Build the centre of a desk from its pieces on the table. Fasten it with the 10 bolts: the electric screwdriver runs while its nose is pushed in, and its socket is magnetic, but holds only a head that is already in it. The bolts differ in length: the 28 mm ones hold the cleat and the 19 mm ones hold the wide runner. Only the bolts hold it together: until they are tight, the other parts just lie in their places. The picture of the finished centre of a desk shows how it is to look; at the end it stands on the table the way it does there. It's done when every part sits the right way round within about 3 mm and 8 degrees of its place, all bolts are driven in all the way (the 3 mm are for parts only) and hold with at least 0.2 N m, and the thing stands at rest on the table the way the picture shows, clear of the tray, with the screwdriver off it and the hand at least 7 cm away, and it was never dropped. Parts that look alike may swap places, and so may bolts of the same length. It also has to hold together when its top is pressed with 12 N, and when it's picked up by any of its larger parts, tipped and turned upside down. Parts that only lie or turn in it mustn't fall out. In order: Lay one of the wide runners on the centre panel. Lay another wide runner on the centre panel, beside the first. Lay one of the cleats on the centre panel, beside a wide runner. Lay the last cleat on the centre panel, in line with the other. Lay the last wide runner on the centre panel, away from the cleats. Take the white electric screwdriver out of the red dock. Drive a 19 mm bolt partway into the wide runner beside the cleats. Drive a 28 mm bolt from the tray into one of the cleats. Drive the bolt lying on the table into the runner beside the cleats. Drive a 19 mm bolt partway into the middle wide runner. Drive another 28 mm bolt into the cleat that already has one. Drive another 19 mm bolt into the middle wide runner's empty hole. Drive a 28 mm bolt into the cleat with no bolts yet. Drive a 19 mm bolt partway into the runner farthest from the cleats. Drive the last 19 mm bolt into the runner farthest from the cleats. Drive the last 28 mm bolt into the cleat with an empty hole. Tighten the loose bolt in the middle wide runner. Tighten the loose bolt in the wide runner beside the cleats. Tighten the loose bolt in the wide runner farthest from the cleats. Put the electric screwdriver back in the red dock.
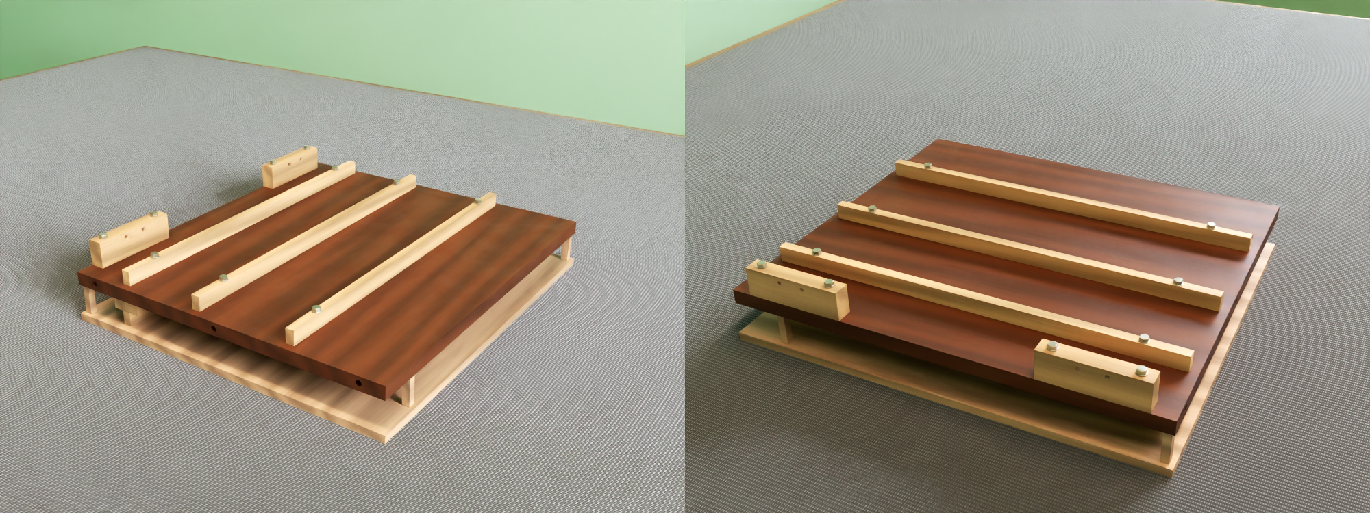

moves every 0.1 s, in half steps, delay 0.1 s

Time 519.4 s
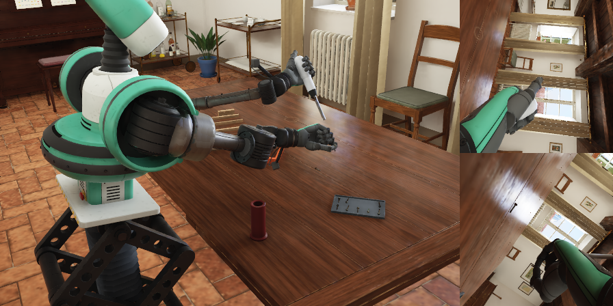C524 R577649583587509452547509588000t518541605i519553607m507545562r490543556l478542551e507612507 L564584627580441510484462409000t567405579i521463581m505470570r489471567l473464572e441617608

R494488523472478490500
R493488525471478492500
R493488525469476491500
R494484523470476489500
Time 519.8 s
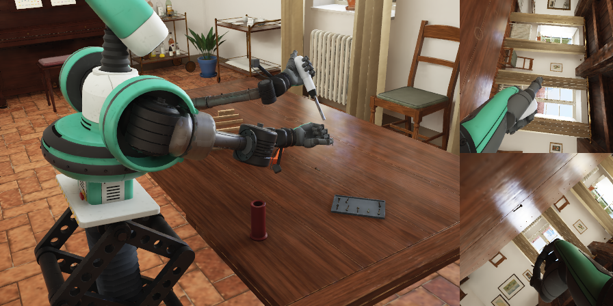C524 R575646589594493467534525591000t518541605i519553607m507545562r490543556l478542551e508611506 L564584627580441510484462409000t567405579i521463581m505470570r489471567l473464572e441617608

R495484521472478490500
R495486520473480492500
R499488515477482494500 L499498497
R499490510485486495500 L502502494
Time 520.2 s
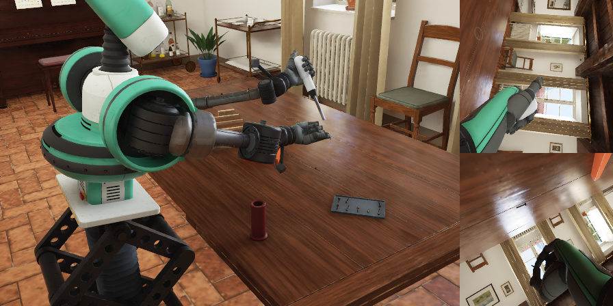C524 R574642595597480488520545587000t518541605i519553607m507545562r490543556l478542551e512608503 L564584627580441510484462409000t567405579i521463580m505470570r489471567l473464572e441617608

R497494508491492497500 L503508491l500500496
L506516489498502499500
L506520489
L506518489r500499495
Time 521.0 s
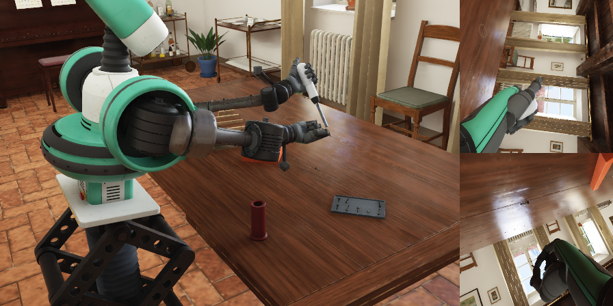C524 R574641597597477494517549585000t518541605i519553607m507545562r490543556l478542551e513607503 L566589624580441509483462409000t567405579i521463580m505470569r489471567l473464571e443619605

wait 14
Lr500499495
Rt503513492
hold
hold
hold
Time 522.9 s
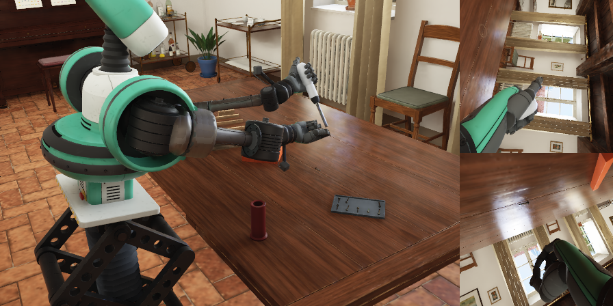C524 R574641597597477494517549585000t518541605i519553607m507545562r490543556l478542551e513607503 L565589624580441509483462409000t567405579i521463580m505470569r489471566l473464571e443619605

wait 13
Rt502513492
hold
hold
hold
hold
hold
hold
hold
hold
R500496500
R499492502
R497490503
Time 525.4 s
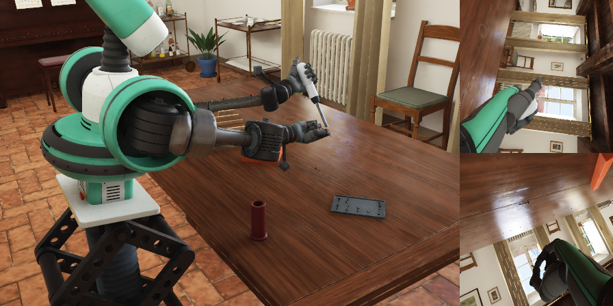C524 R574641597597477494517549585000t518541605i519553607m507545562r490543556l478542551e513607503 L565589624580441509483462409000t567405579i521463580m505470569r489471566l473464571e443619605

R497488503
R497490503
R499492504
R497496503
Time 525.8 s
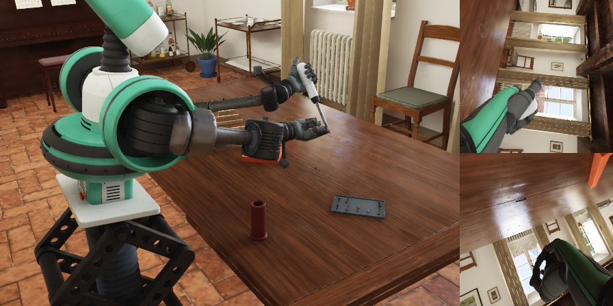C524 R574639598597478494517549585000t518541605i519553607m507545562r490543556l478542551e513606503 L565589624580441509483462409000t567405579i521463580m505470569r489471566l473464571e443619605

R496496499
R499496497
R503496499
R502498501
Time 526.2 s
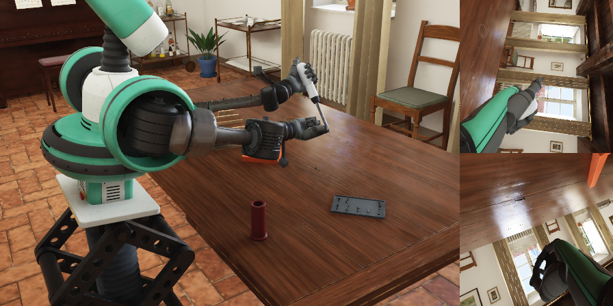C524 R574639598597477494517549585000t518541605i519553607m507545562r490543556l478542551e513606503 L565589624580441509483462409000t567405579i521463580m505470569r489471566l473464571e443619605

R495500502
R494500500
R496496499
R501496498 Lr500499495
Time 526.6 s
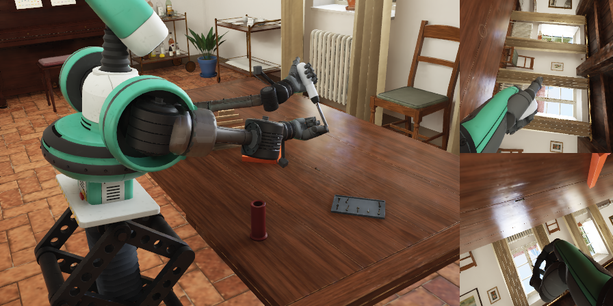C524 R573639598597477494517549585000t518541605i519553607m507545562r490543556l478542551e513606504 L565589624580441509483462409000t567405579i521463580m505470569r489471566l473464571e443619606

R504498501
hold
R496498499
R494496498
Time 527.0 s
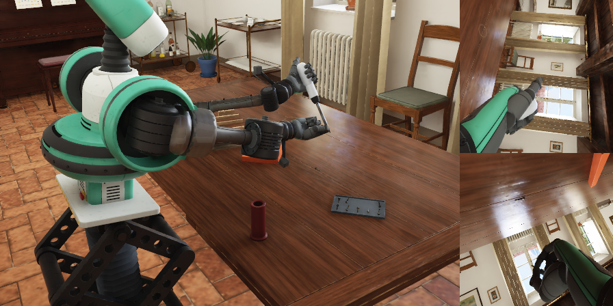C524 R574639598597477494517549585000t518541605i519553607m507545562r490543556l478542551e512606504 L566589624580441510483462409000t567405579i521463580m505470569r489471566l473464571e443619605

R500494500
hold
R499498502
R496498501
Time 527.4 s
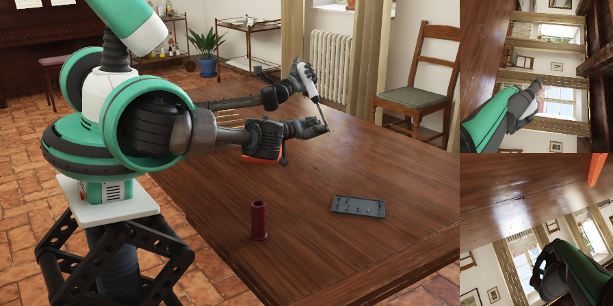C524 R574638598597477494517549585000t519541605i519553607m507545562r490543556l478542551e513606504 L566589624580441510483462409000t567405579i521463580m505470569r489471566l473464571e443619605

R495496496t501513492
hold
R497496501
R499496504
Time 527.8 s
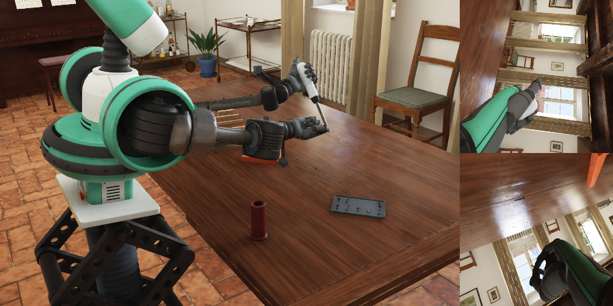C524 R573638598597477494517549585000t519541605i519553607m507545562r490543556l478542551e513606503 L565589624580441510482462409000t567405579i521463580m505470569r489471566l473464571e443619606

hold
hold
L499500497
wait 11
R498496499497494503500 L499500496503504497500e495496507
R499496497492484510500i503486489 L496498492506516489500
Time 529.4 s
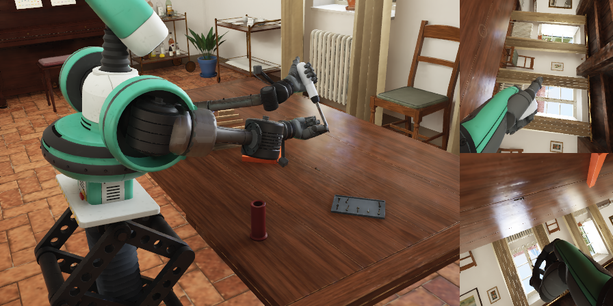C524 R573638598597477494517549585000t519541605i519553607m507545562r490543556l478542551e513606504 L565589625580441509483462409000t568405579i521463580m505470569r489471566l473464571e443619606

R501494498490476516500 L495496490510524484500
R501496498490472517500 L496496488510528483500r499499494
R501496498490472517500 L493496489510528483500
R499496497490472517500t500513492 L493496489510528483500
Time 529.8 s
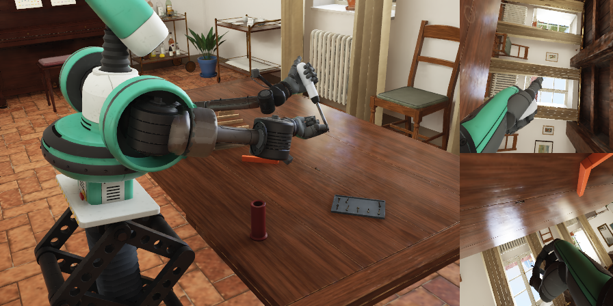C524 R573638598599486510499556583000t519541605i519553607m507545562r490543556l478542551e519603496 L565588622575434494466470411000t568405579i521463580m505470569r489471566l473464571e440619609

R498496499490472517500 L493496491510528483500
R500496500490472517500 L491496490510528483500
R500496500491478514500 L493498491509522486500
hold
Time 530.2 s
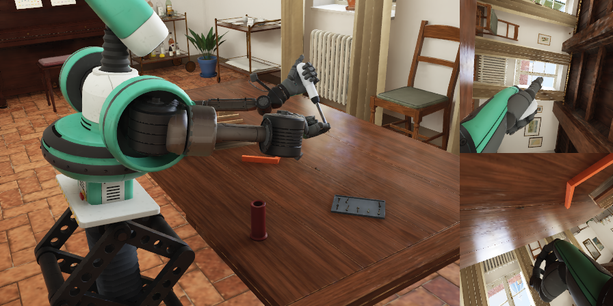C524 R573638599595500531476560576000t519541605i520553607m507545562r490543556l478542551e523597488 L563587620563426474446482418000t568405579i521463580m505470569r489472566l473464571e438617611

R500496500499498504500
hold
hold
hold
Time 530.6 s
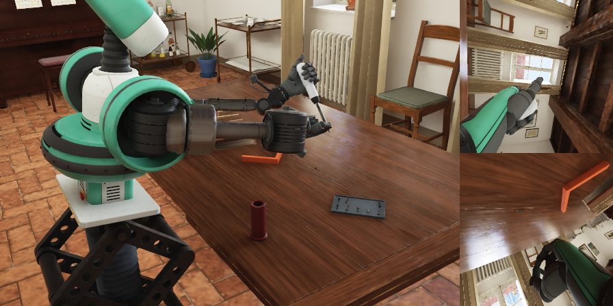C524 R573638599594504535470561573000t519541605i520553607m507545562r490543556l478542551e524595487 L562587619559425470441486420000t568405579i521463580m505470569r489472566l473464571e438615612

hold
hold
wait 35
Ri503486490
hold
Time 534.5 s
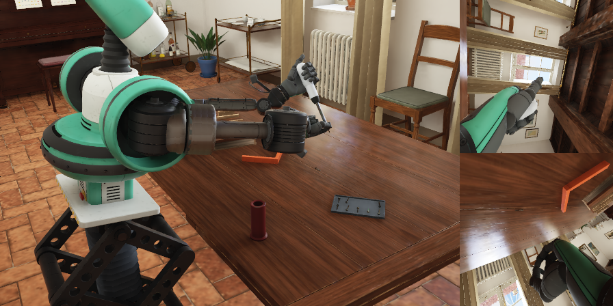C524 R573638599594504535470561573000t519541605i520553607m507545562r490543556l478542551e524595487 L562587619559425470442486420000t568405579i521463580m505470569r489472566l473464571e438615612

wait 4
R497498501t500509495i502491494
Rt500502499i501498499
Rt500499500i500501500
Rt500498500i500502500 Li501500493
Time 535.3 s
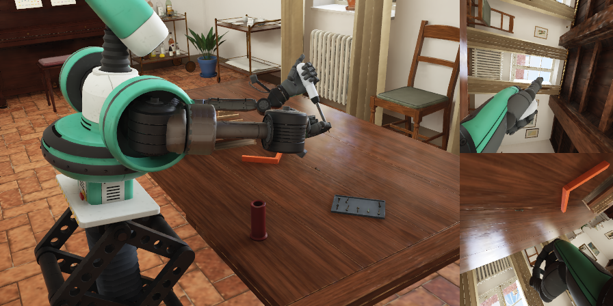C524 R573638599594504535470561573000t519540606i520553607m507545562r490543556l478542551e524595487 L562587619559425470442486420000t568405579i521463580m505470569r489472566l473464571e438615612

Rt499497500i499503500
Rt499497500i499503500
Rt500494501i499506500m500499503r500499502l500499501
Rt500495500i499506501m500498507r500497503l501497503
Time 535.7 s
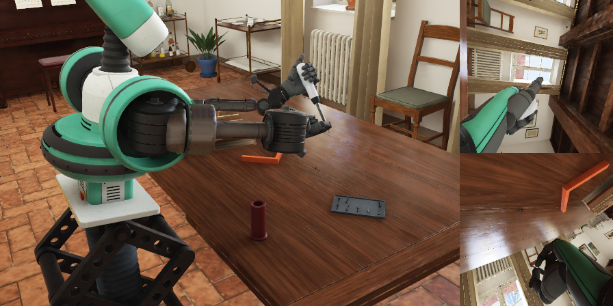C524 R573638599594504535470561573000t518537606i519556606m507545562r490543556l478542551e524595487 L562587619559425470442486420000t568405579i521464580m505470569r489472566l473464571e438615612

Rt499497500m500499508r500498506l500499504
Rt499499500m500500506r500499504l500499503 Ll500500496
Ri500500501m500500505r500500503l500501504
Rm500500502r500500502
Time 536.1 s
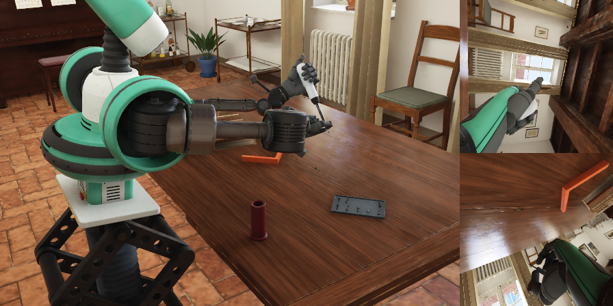C524 R573638599594504535470561573004t518533606i518562607m507543571r490540561l478540555e524595487 L562588619559425470441486420000t568405579i521464580m505470569r489472566l473465571e438616612

Rm500500502r500500502 Lm500498493
Rr500500502l500500501 L498496499500502500500
Rr500500502
Rr500500502l501498502
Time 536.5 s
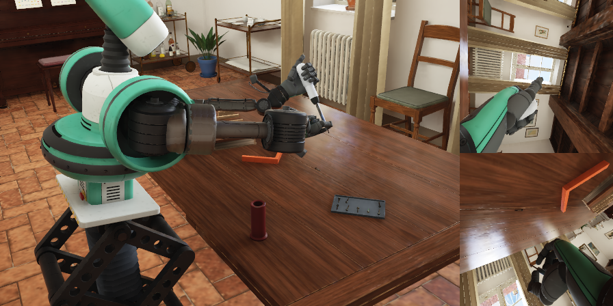C524 R573638599594504535470561573004t518533606i518562608m507543574r490540564l478540558e524595487 L562587619559425470441486421000t568405579i521464580m505470568r489472566l473465571e438615612

Rr500500502 Li500500493
Rl500499501
hold
hold
hold
Rl501500500
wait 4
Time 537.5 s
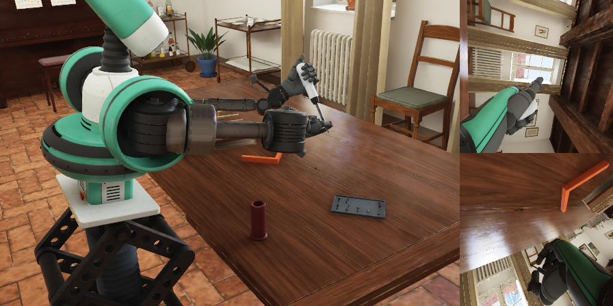C524 R573638599594504535470561573004t518533606i518561608m507543574r490540566l479539560e524595487 L562587619559425470441486421000t568405579i521464579m505470568r489472565l473465571e438615612

hold
hold
hold
hold
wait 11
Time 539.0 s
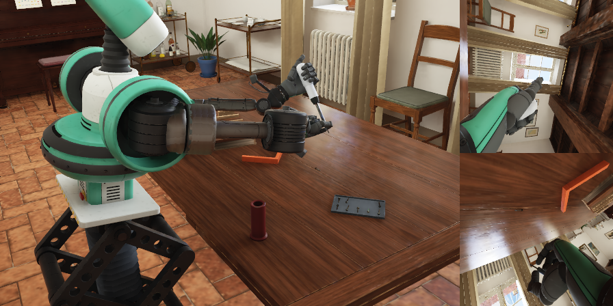C524 R573638599594504535470561573004t518533606i518561608m507543574r490540566l479539560e524595487 L562587619559425470441486421000t568405579i521464579m505470568r489472565l473465571e438615612

hold
hold
hold
hold
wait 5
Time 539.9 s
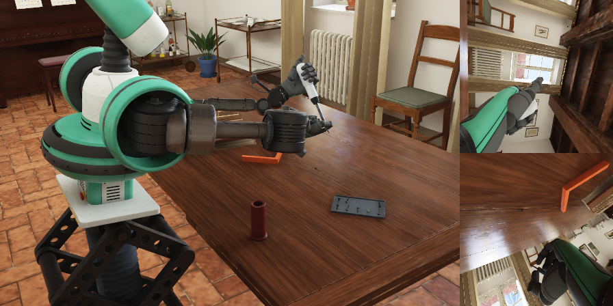C524 R573638599594504535470561573004t518533606i518561608m507543574r490540566l479539560e524595487 L562587619559425470441486421000t568405579i521464579m505470568r489472565l473465571e438615612

hold
hold
hold
hold
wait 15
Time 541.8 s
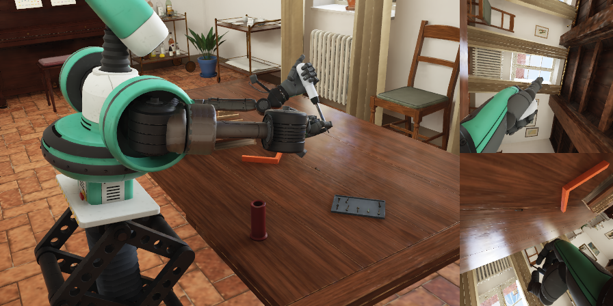C524 R573638599594504535470561573004t518533606i518561608m507543574r490540566l479539560e524595487 L562587619559425470441486421000t568405579i521464579m505470568r489472565l473465571e438615612

hold
hold
hold
hold
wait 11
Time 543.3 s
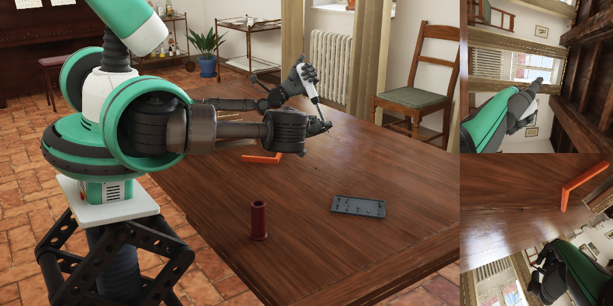C524 R573638599594504535470561573004t518533606i518561608m507543574r490540566l479539560e524595487 L562587619559425470441486421000t568405579i521464579m505470568r489472565l473465571e438615612

hold
hold
hold
hold
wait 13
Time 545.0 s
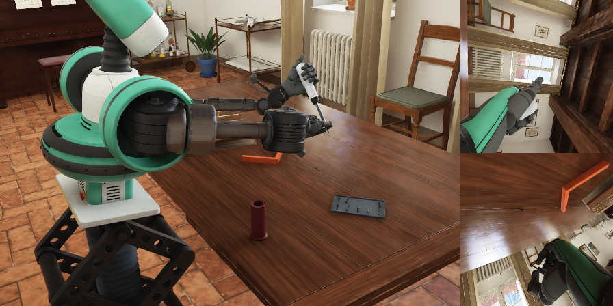C524 R573638599594504535470561573004t518533606i518561608m507543574r490540566l479539560e524595487 L562587619559425470441486421000t568405579i521464579m505470568r489472565l473465571e438615612

hold
hold
hold
hold
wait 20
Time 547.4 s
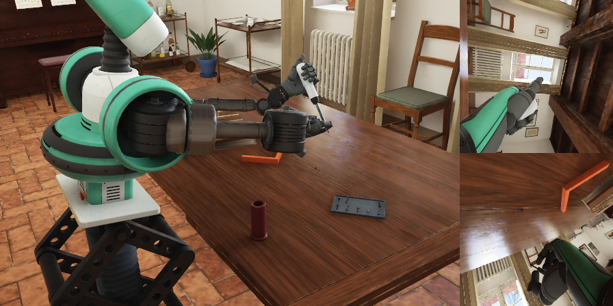C524 R573638599594504535470561573004t518533606i518561608m507543574r490540566l479539560e524595487 L562587619559425470441486421000t568405579i521464579m505470568r489472565l473465571e438615612

hold
hold
hold
hold
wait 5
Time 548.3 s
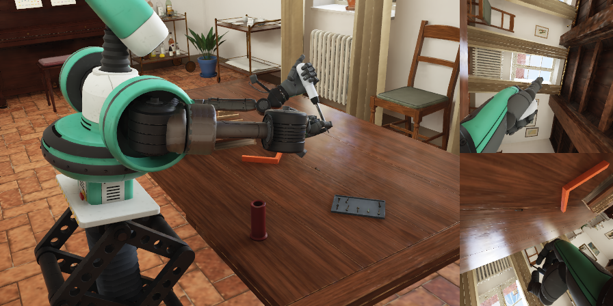C524 R573638599594504535470561573004t518533606i518561608m507543574r490540566l479539560e524595487 L562587619559425470441486421000t568405579i521464579m505470568r489472565l473465571e438615612

hold
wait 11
R499498497 L500496500
R498500495 L497492501
R495504490504502501500 L494486504
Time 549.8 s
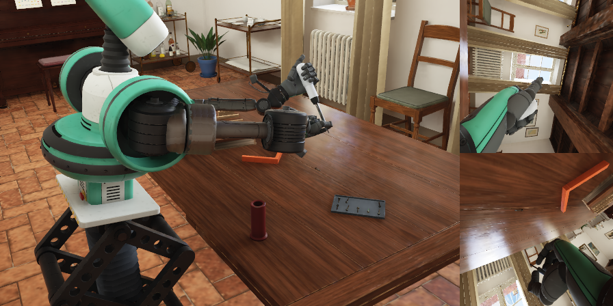C524 R573638599594504535470561573004t518533606i518561608m507543574r490540566l479539560e524595487 L562587619559425470441486421000t568405579i521464579m505470568r489472565l473465571e438615612

R492508482507508505500 L487482512500498500500e489490513
R493512478512514508500 L477480522501496503500
R495514477517520510500 L461480531503492503500
R495514477519522511500 L447488541504490506500
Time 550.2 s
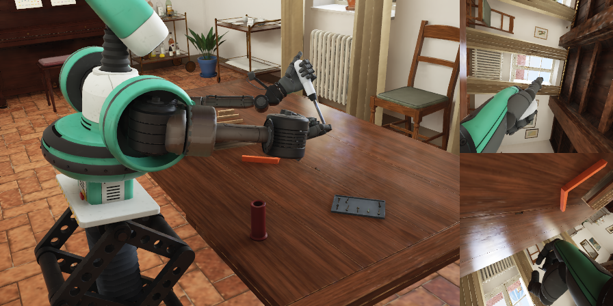C524 R572640596595506530472556578004t518533606i518561608m507543574r490540566l479539560e524598484 L560584621560426470442486420000t568405579i521464579m505470568r489472565l473465571e435614615

R498512476521526514500e495524490 L429496549506486508500
R501510475522526514500i500499499 L417504553507482511500
R501510475522526514500i500499500 L415508555506480513500e414492533
R501510475522526514500 L417504555507478511500
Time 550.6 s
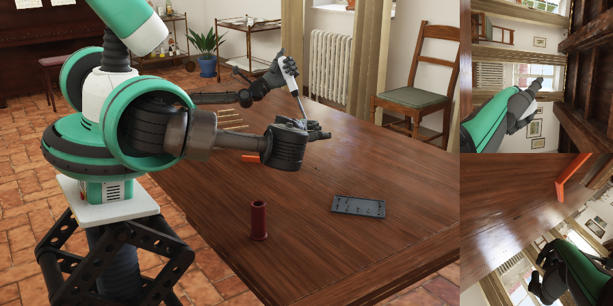C524 R572643590598513514482541589004t518533606i518561608m507543574r490540566l479539560e523604482 L546584632567431474451485414000t568405579i521464579m505470568r489472565l473465571e420615621

R500510477522526514500 L417502555509478512500
R502510475522526516500 L416504557509480512500
R504510476522526516500t500501501 L412506558507480511500e417462519
R504510476522526514500 L410510557507480511500
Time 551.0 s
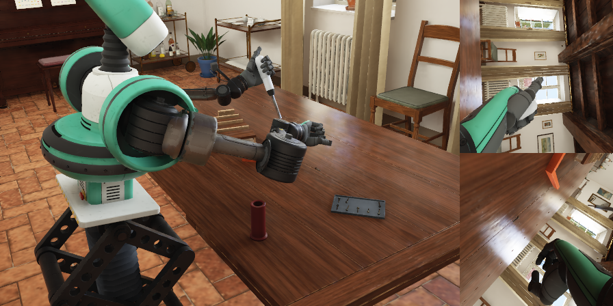C524 R573646585597523498496525597004t518533606i518561608m507543574r490540566l479539560e522609481 L529586644577439482467486407000t568405579i521464579m505470568r489472565l473465571e402611627

R501514475522528514500t500501500 L414512556507478511500
R501512475522528514500t500500499i500499500 L416512557507478511500
R502512475522526514500 L415508559507480511500
R505510474521526514500 L415504559509480512500
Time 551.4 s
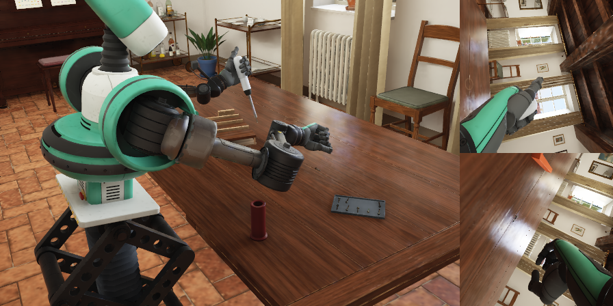C524 R573650579592536484513509599003t518534606i518561608m507543574r490540566l479539560e520613480 L511590656584447491483488402000t568405579i521464579m505470568r489472565l473465571e386602629

R505510474521526514500t500500501 L417506560508478513500
R504512476522526514500i500499499 L417510562506478513500
R503512473522526516500e497510497 L415510559507478511500
R503514473522526516500t500501500 L415508559507478511500
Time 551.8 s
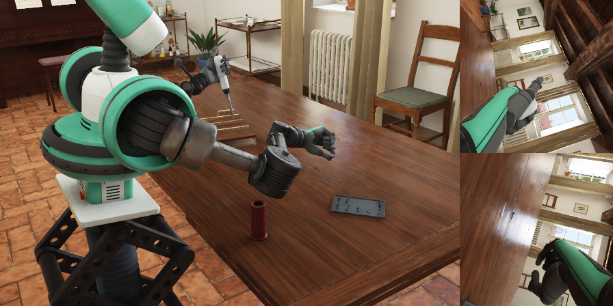C524 R574653573583549475532496595003t518534607i518560608m507543574r490540566l479539560e518617479 L493592669589455502498493400000t568405579i521464579m505470568r489472565l473465571e373591628

R503512473522526514500 L415510559506478513500
R502514475522526514500 L417508562506478513500
R502512475522526514500 L417508560506478513500
R502512477520528516500 L418508558507478511500
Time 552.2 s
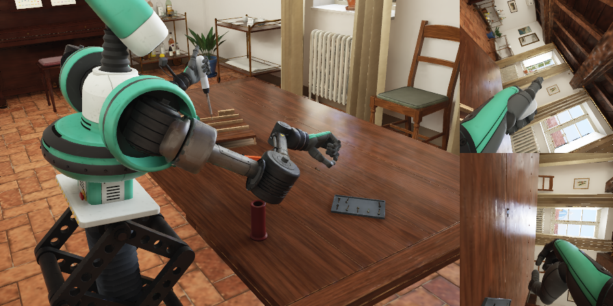C524 R574656568571563469550485585002t518534607i518559607m507543574r490540566l479539560e517620478 L475595682592463514514498401000t568405579i521464579m505470568r489472565l473465571e366580625

R501510475520528516500 L418508558507480511500
R503508473522526514500 L418510558506480513500
R506508470522526514500 L425512550506480513500e487484489
R506508470522526514500e498504489 L437518541505484510500
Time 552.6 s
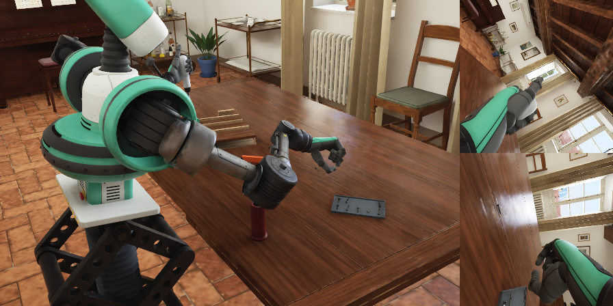C524 R574659563557575467567480571002t518534607i518559607m507543574r490540566l479539560e515622477 L458597695592470526529504404000t568405579i521464579m505470568r489472565l473465571e362572622

R504512472522526516500 L456520529502488507500
R506508470522526516500 L472520520502492505500
R504514470522526516500 L488522509
R506512470522526514500 L497512503
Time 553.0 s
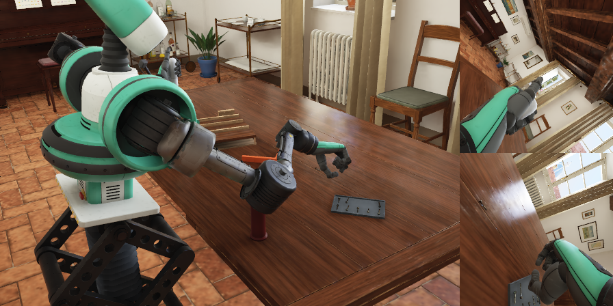C524 R575662557542586471582478553002t518535607i518559607m507543574r490540566l479539560e514624474 L447602702590474534537509408000t568405579i521464579m505470568r489472565l473465571e361572621

R506512470521526514500 L500504500
R505514468520526516500
R504512470522526516500
R505512468522526514500
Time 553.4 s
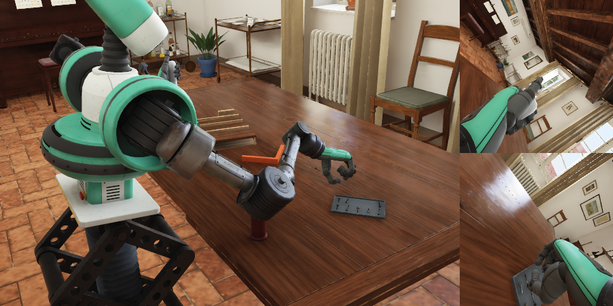C524 R576665551527594479592481533002t518535607i518559607m507543574r490540566l479539560e513626471 L447604702590474534537509408000t568405579i521464579m505470568r489472565l473465571e361573622

R504512470522526514500
R504514470522526516500
R504516472519524513500
R505520474516520510500
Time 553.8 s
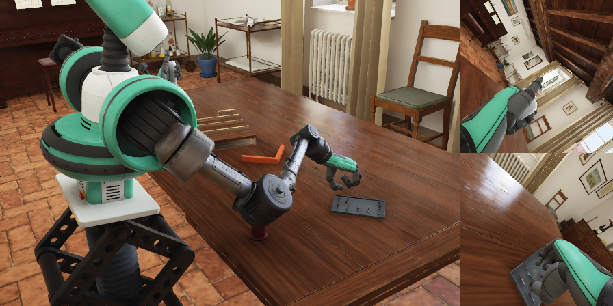C524 R576668545512599491599489512002t518535607i518559607m507543574r490540566l479539560e511629467 L447604702590474534537509408000t568405579i521464579m505470568r489472565l473465571e361573622

R502524482512512508500
R503524491507508505500
R501518496
R500512500
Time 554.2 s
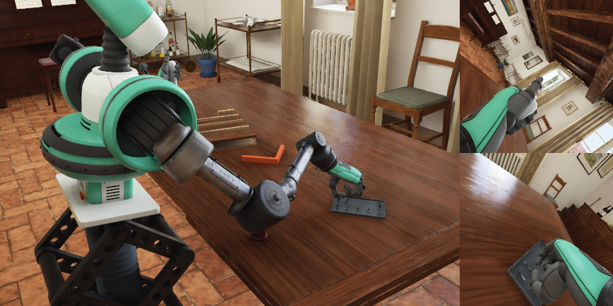C524 R577673541506600499600494501002t518535607i518559607m507543574r490540566l479539560e510631465 L447604702590474534537509408000t568405579i521464579m505470568r489472565l473465571e361573622

R500506500500500500500e505496498
hold
hold
hold
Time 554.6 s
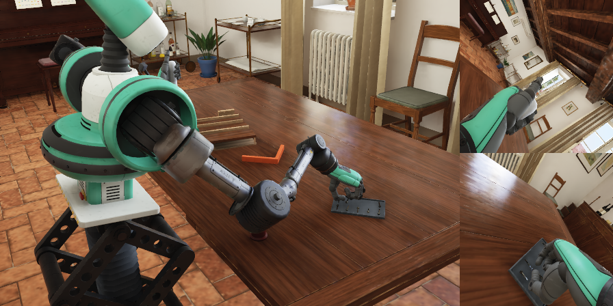C524 R577675541506600499600494500002t518535607i518559607m507543574r490540566l479539560e510631465 L447604702590474534537509408000t568405579i521464579m505470568r489472565l473465571e362573622

hold
hold
hold
hold
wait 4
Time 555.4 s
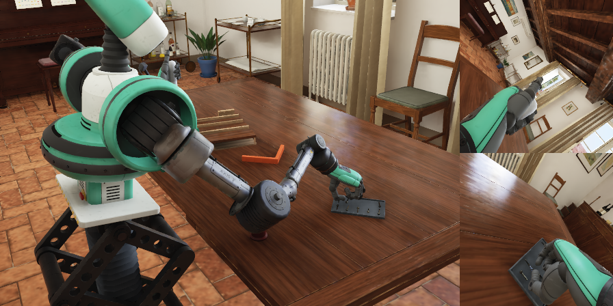C524 R577675541506600499600494500002t518535607i518559607m507543574r490540566l479539560e510630465 L447604702590474534537509408000t568405579i521464579m505470568r489472565l473465571e361573622

hold
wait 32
L499500497
L499504497
L498506499
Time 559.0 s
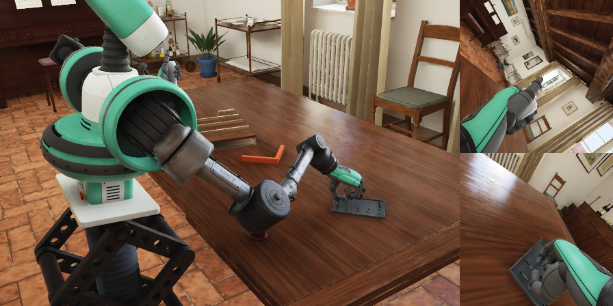C524 R577675541506600499600494500002t518535607i518559607m507543574r490540566l479539560e510630465 L447604702590474534537509408000t568405579i521464579m505470568r489472565l473465571e361573622

L498506499
hold
L501500498
hold
